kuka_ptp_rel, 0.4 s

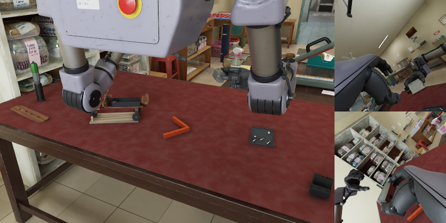R joints 25 6 68 95 -87 4, 513 -54 1055, -52 85 1, 85 52 -2, 51, tips 14 14 124, 23 79 126, 5 80 125, -12 43 56, -28 40 51. L joints 3 5 123 71 -65 -45, 490 72 1140, 37 -66 -65, -37 54 -76, 59, tips 15 -10 125, 24 -84 126, 5 -84 125, -11 -40 66, -27 -38 60. Torso joints 593. Base. Camera -502 -326 1391, 81 40 -43, 44 -90 -1

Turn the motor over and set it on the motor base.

R: PTP_REL {A1 -3.37, A2 -7.52, A3 2.31, A4 6.51, A5 5.56, A6 8.73}
R: GRIP(35.9)
L: PTP_REL {A1 -0.01, A2 -0.12, A3 0.00, A4 -0.07, A5 -0.04, A6 -0.03}
L: GRIP(59.8)
